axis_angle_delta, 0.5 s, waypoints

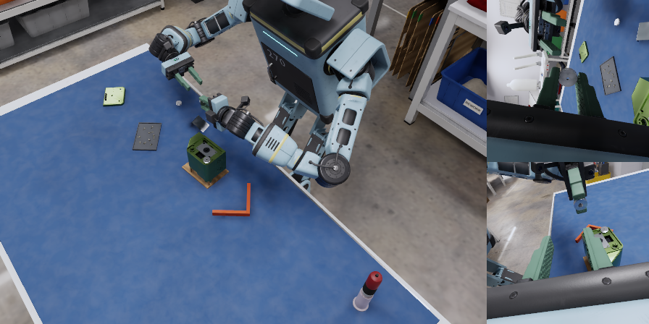R 404 -156 292, 0 98 -20, 100 0 0, 41. L 432 -50 295, -1 -96 -28, 3 28 -96, 23. Base. Camera 1017 871 1329, -40 -48 -78, -78 63 1

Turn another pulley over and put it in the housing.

right position: -1.8 -7.6 -8.8; rotation: -1.00 0.01 0.01 28.6
left position: 3.0 0.5 -5.7; rotation: 0.98 -0.14 0.13 30.1; gripper: 0.0
base: 0.0 0.0 0.0
